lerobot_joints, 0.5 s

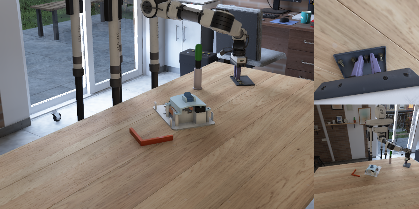R joints 2 86 -113 109 79 -70 -117, 520 346 17, 0 0 -100, -72 69 0, 20. Torso joints 689. Base. Camera 1583 -1710 779, -57 73 -37, 79 61 0
{"j1.pos": 2.1, "j2.pos": 86.5, "j3.pos": -113.1, "j4.pos": 108.9, "j5.pos": 78.5, "j6.pos": -69.5, "j7.pos": -116.6, "grip.pos": 19, "t1.pos": 689.2, "forward.pos": 0.0, "left.pos": 0.0, "turn_left.pos": 0.0}

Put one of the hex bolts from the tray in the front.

{"j1.pos": 2.1, "j2.pos": 86.6, "j3.pos": -112.9, "j4.pos": 109.1, "j5.pos": 78.7, "j6.pos": -69.7, "j7.pos": -116.6, "grip.pos": 0, "t1.pos": 689.2, "forward.pos": 0.0, "left.pos": -0.2, "turn_left.pos": 0.0}
